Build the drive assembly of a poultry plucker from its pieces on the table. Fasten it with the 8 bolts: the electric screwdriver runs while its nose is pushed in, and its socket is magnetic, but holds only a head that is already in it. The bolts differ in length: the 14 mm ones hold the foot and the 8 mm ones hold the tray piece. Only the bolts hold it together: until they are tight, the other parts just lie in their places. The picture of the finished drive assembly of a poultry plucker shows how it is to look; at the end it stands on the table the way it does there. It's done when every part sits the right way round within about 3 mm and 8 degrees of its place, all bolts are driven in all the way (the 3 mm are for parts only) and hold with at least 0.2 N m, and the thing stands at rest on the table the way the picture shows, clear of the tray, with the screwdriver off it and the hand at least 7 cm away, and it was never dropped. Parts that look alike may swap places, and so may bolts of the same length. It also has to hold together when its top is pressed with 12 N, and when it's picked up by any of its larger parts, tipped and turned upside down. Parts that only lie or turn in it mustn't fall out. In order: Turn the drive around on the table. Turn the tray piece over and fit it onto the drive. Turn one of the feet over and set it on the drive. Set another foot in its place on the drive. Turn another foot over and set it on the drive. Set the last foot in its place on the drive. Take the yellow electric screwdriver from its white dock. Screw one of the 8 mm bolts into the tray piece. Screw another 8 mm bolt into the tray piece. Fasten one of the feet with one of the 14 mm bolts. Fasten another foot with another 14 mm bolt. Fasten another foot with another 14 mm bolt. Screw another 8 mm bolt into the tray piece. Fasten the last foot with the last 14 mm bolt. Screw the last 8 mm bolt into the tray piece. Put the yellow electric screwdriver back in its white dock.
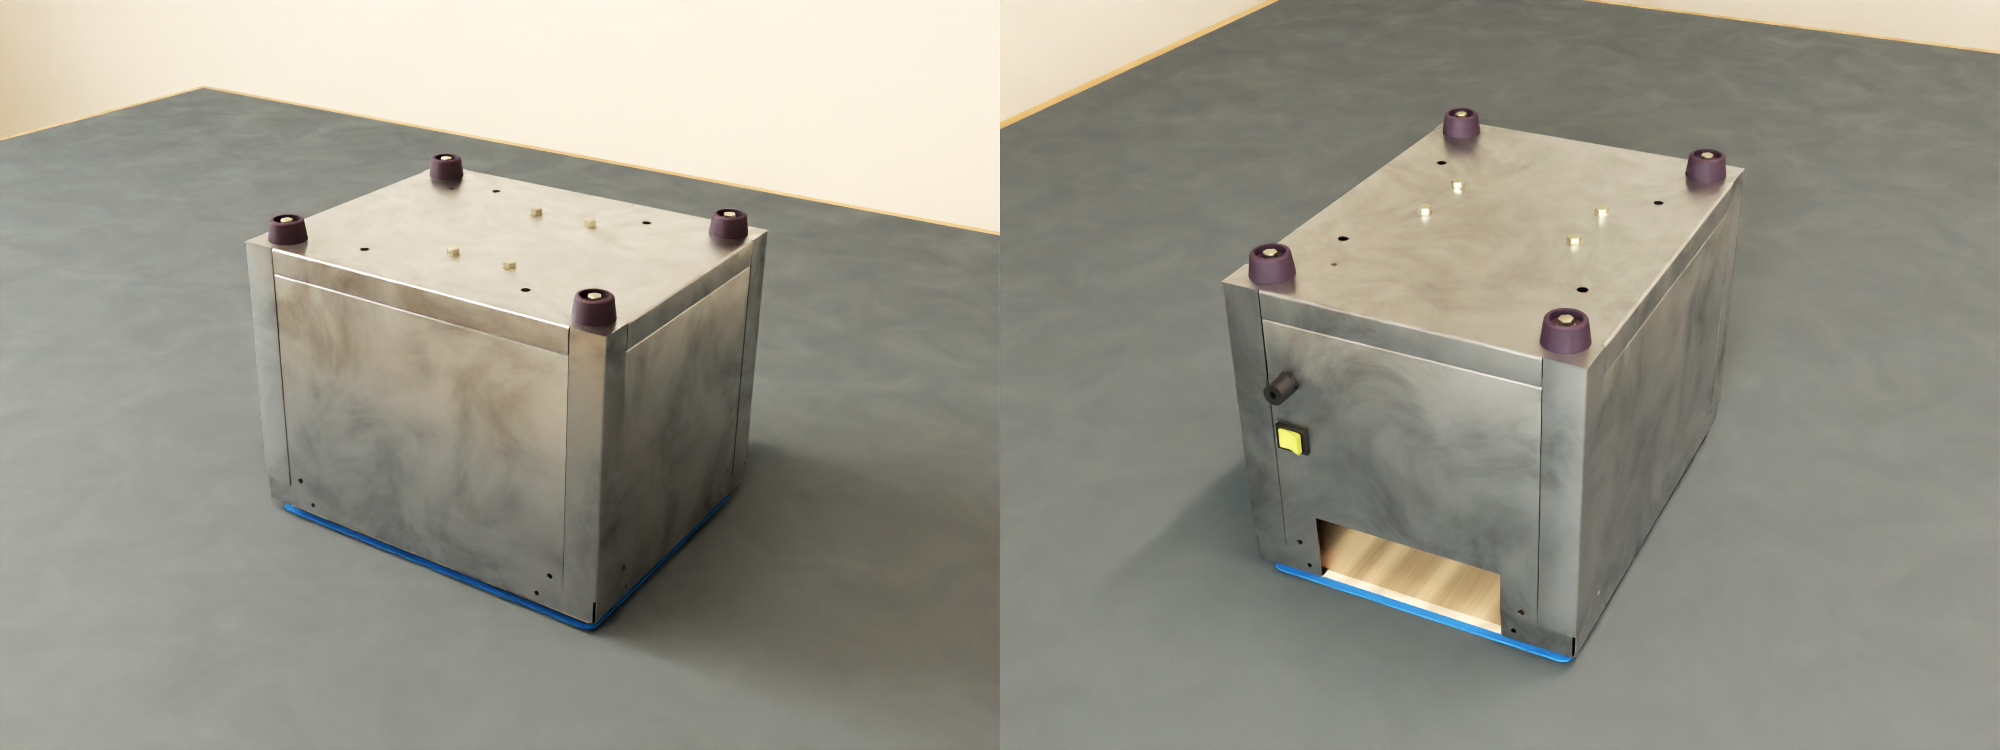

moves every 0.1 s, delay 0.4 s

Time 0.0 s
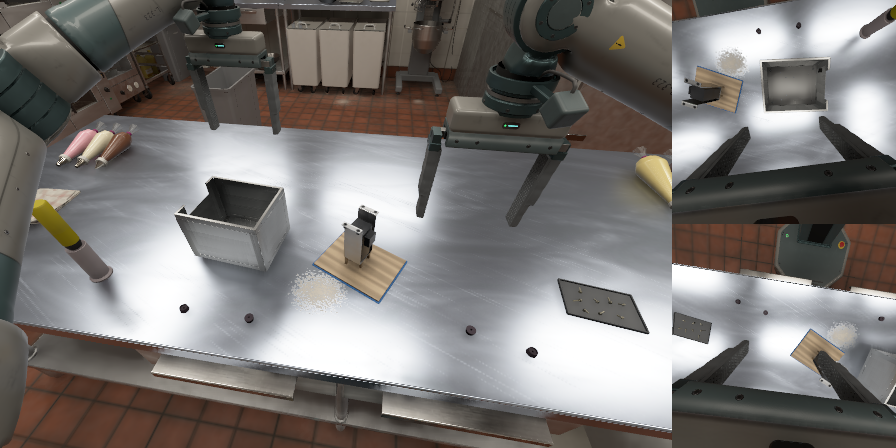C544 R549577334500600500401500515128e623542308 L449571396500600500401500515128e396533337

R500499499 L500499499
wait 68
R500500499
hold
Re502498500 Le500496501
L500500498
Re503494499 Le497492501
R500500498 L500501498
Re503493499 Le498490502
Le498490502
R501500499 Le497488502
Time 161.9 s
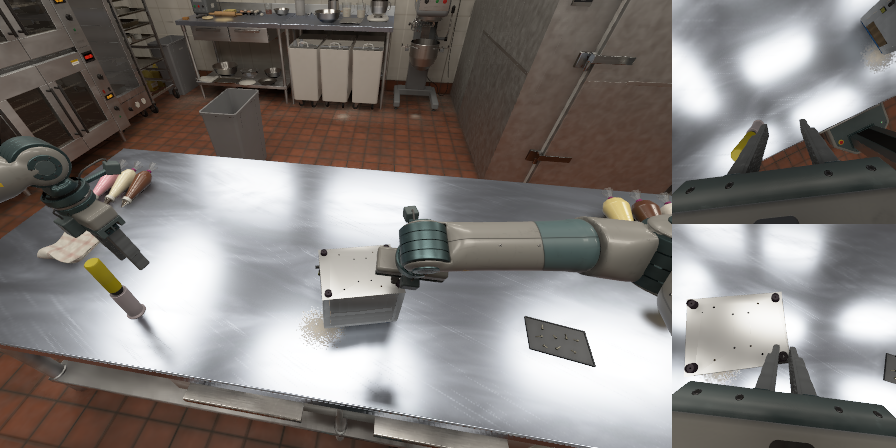C544 R536645352507591542599500485017e616576311 L377629354508600504592494462058e338557273

L474496499499491503500
L486497499
hold
hold
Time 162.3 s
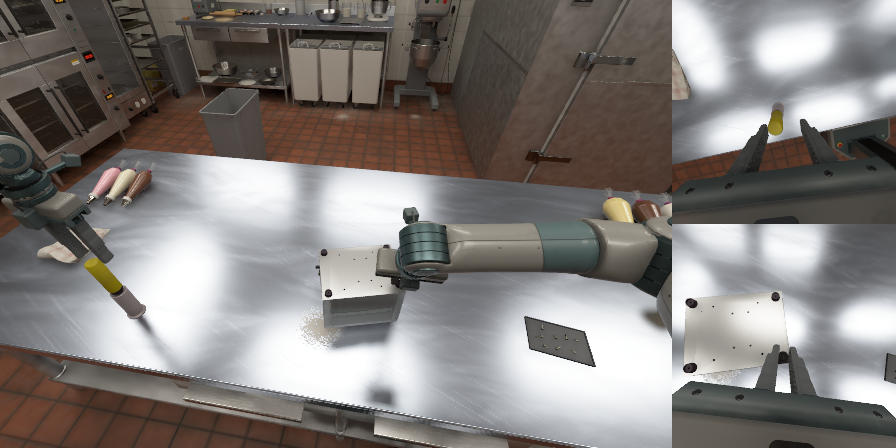C544 R536645352507591542599500485017e616576311 L358627355502600501598498481059e337556271

L500499499500500501500
hold
hold
hold
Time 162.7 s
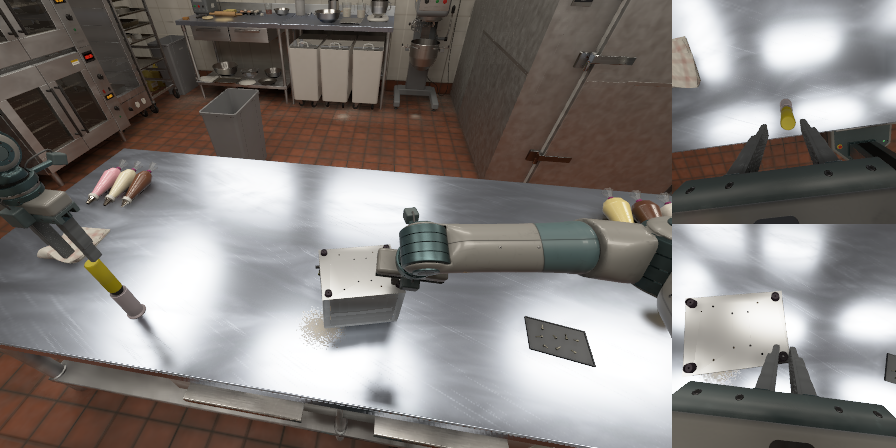C544 R536645352507591542599500485017e616576311 L354627355501600500599499486059e337556271

hold
hold
hold
L501498499
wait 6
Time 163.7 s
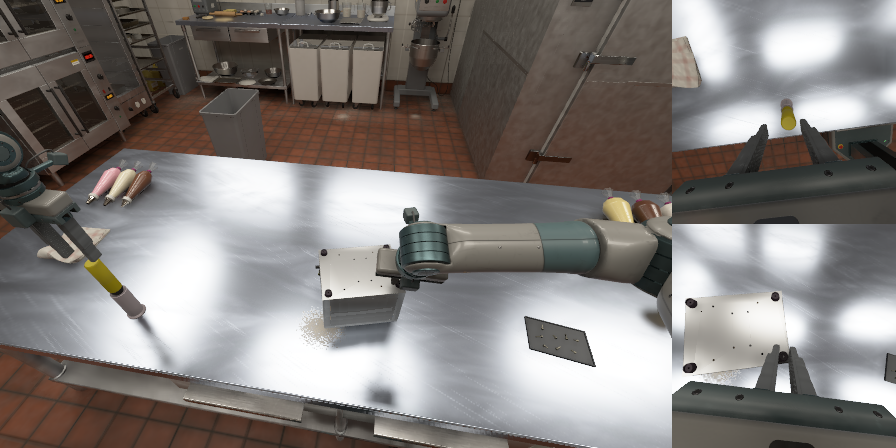C544 R536645352507591542599500485017e616576311 L354627355500600500599500485059e337556271

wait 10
R500500499
R500502499
R500504500
R501505500
R501505500
R501504500
R501503499
hold
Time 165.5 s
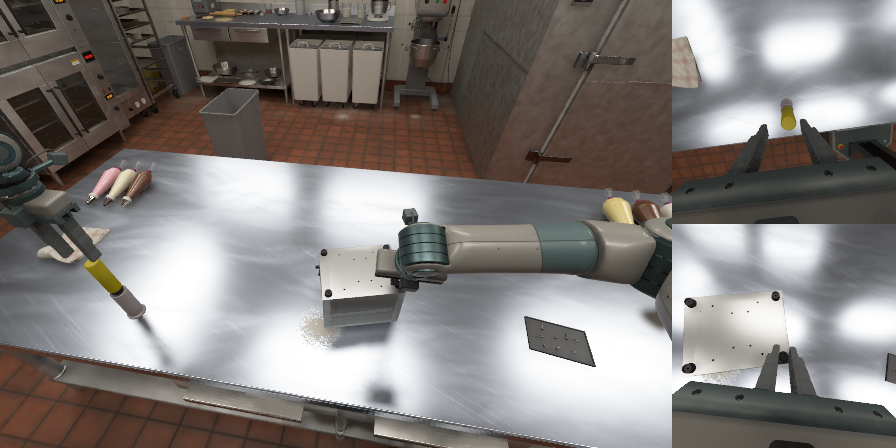C544 R536646352507591542599499485017e616577311 L354627355500600500599500485059e337556271

hold
R500500499
hold
hold
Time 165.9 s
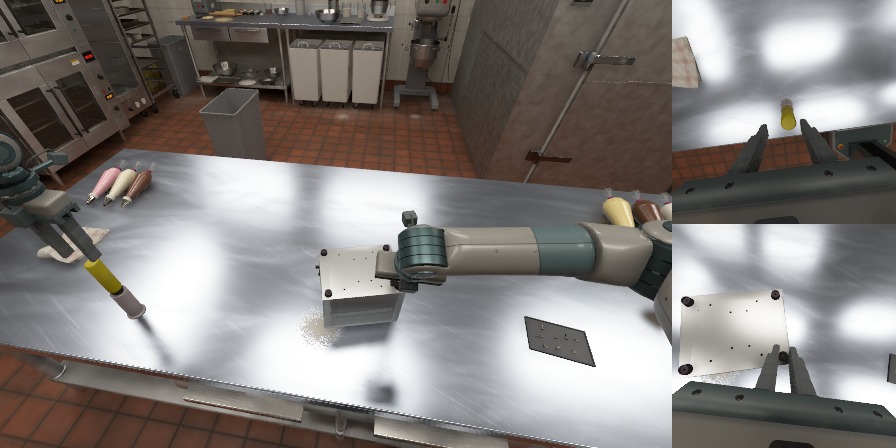C544 R536648352507591542599499485017e615578311 L354627355500600500599500485059e337556271

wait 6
R501499499500500500514
R501499499500500500508
hold
hold
hold
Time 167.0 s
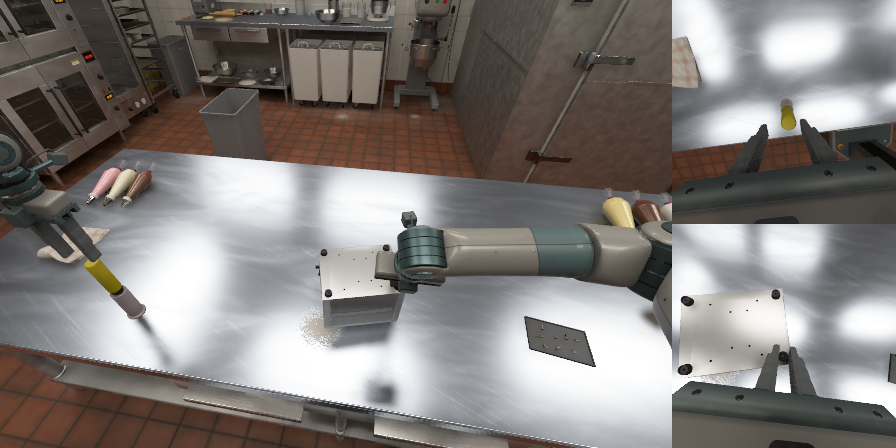C544 R536648352507591542599500485022e615578311 L354627355500600500599500485059e337556271

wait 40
R501498499
R501495499
R501492499e500492502
R504487498500499500500
R510484496499497500503
R520486494498494499500
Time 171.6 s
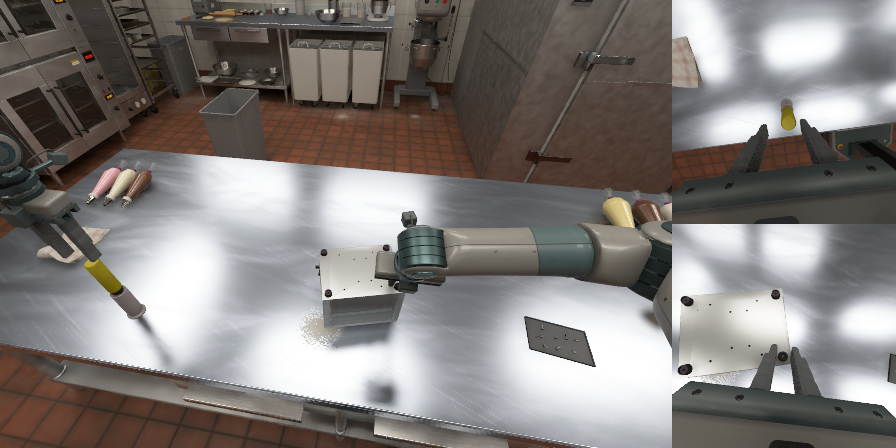C544 R536647352507591542599499485025e615578311 L354627355500600500599500485059e337556271

R531492493497490498503
R545502491496486497500
R555509489495482497504e550488460
R562515487494481497500
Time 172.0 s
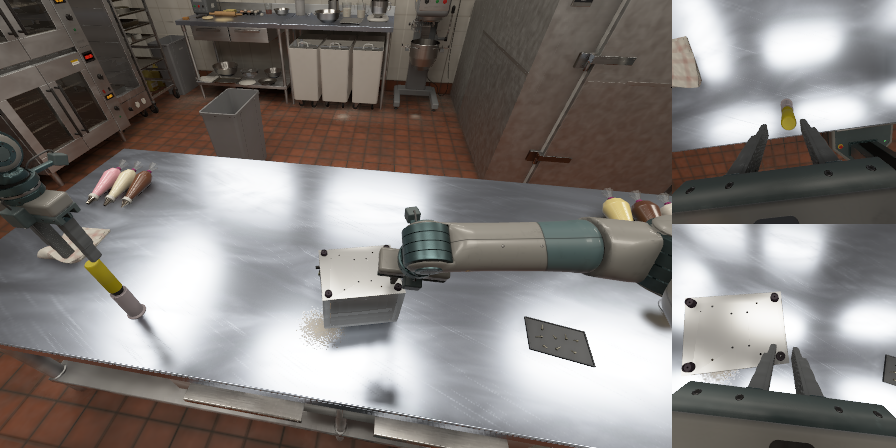C544 R539644352506591541599499488028e619574310 L354627355500600500599500485059e337556271

R565517486494480497504
R566518486494480497500e546488448
R565518486494479497504
R566517487494479497500
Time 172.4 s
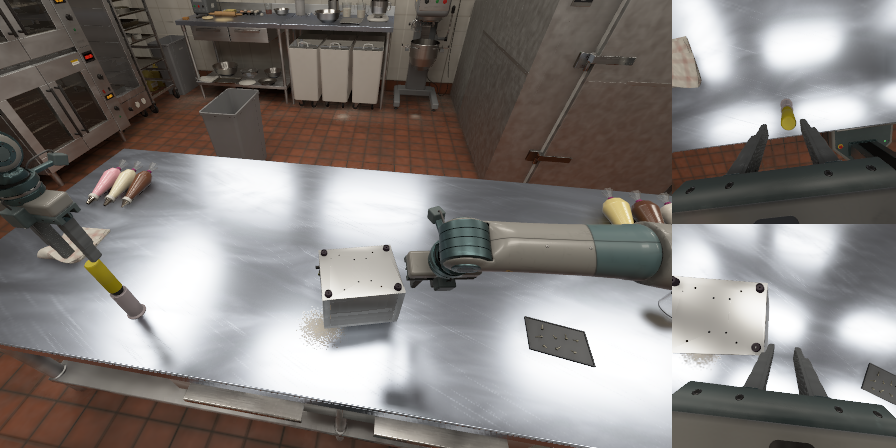C544 R554645349502593537600495506035e633570299 L354627355500600500599500485059e337556271

R566517487494479496504
R566517487494480496500 L501499499
R565517487494480496504e521491462
R565517486494480497500
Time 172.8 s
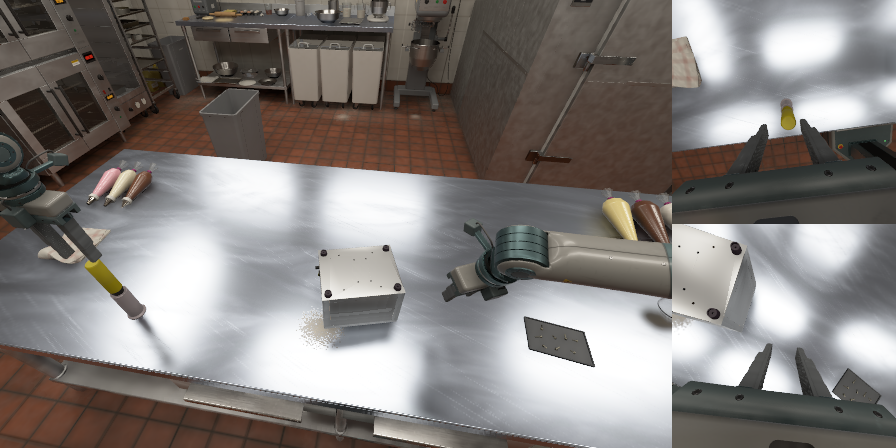C544 R575652345498595530595493529043e647567282 L353628355500600500599500485059e337556271

R565516487494479497503
R566517486494479496500
R566518487494479496503
R566518487494479496500e507497481
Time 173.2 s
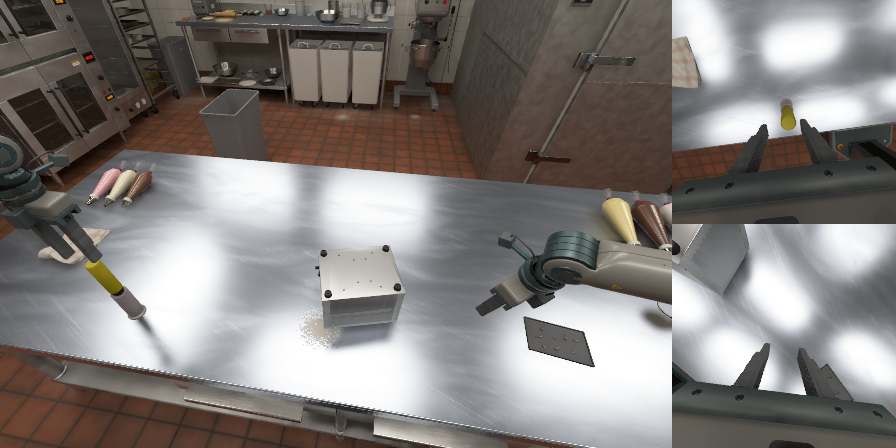C544 R596658341496597523586492550051e655565268 L353628355500600500599500485059e337556271

R567518487494479496500
R567518486494479496500
R566518486494480496500
R564516486495480496500
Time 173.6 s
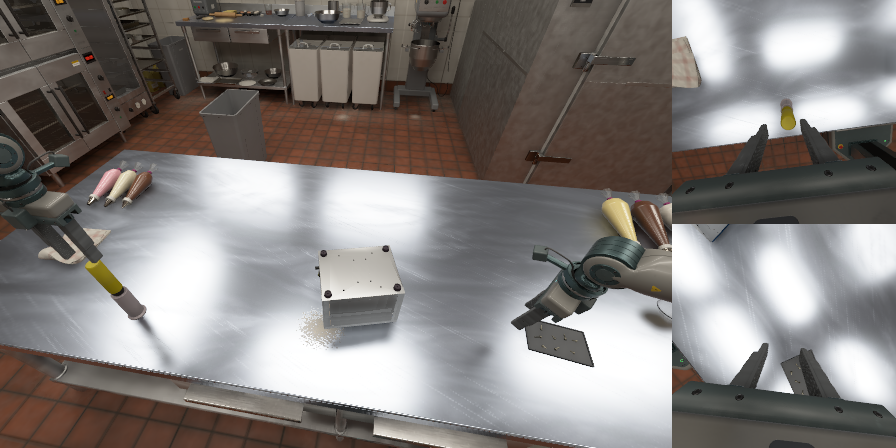C544 R617664338495599515572493569057e659564259 L353628355500600500599500485059e337556271

R562515486495480496505
R558514487495481496500
R551513488495483497500
R539509492496487497497
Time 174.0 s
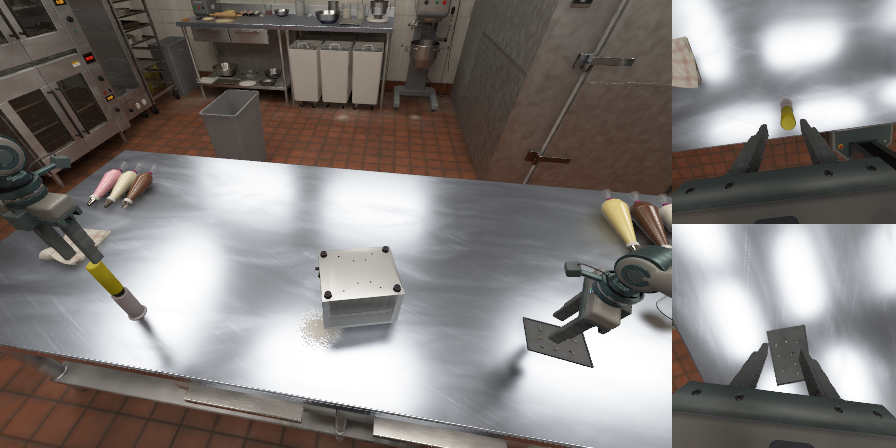C544 R639671333496600507554496584057e660565255 L353629355500600500599500485059e337556271

R527507494498491498500
R515503497
hold
hold
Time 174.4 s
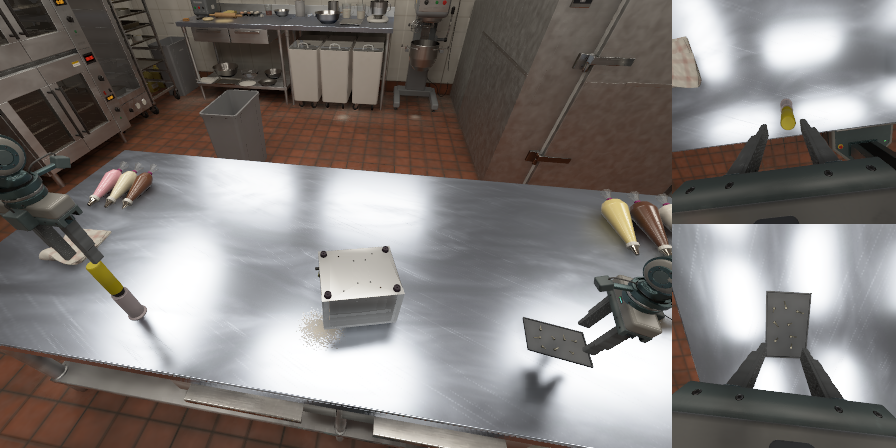C544 R656676330499600501536500593062e660567255 L353629355500600500599500485059e337556271

hold
hold
hold
hold
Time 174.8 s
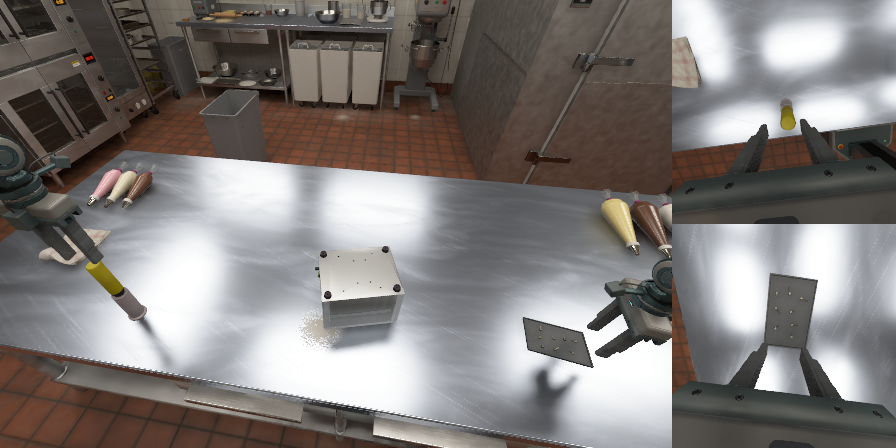C544 R659677329500600500532500595059e660567255 L353629355500600500599500485059e337556271

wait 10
L501502499
L502505498
L504513497
L505520497500500500497
L505528497500500500507
L504533498500500500496
L502537499
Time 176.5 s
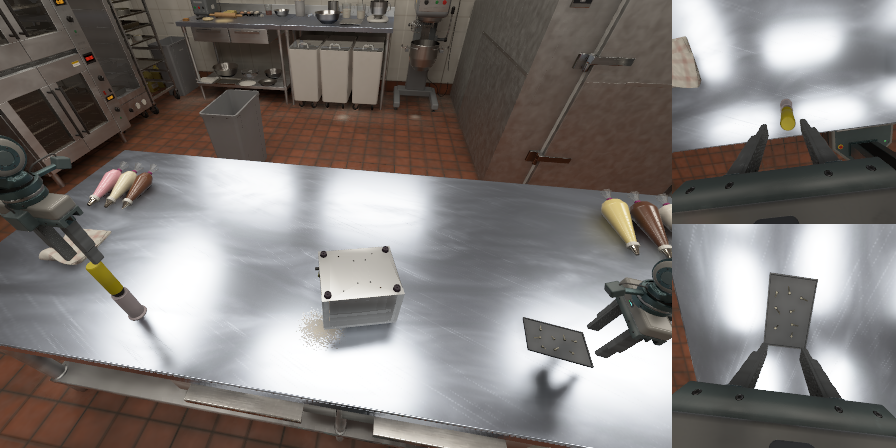C544 R659677329500600500532500595059e660567255 L354630355500600500599500485059e337556271

L500539500500500500496
L499538500
L499535499501500500497
L500530498
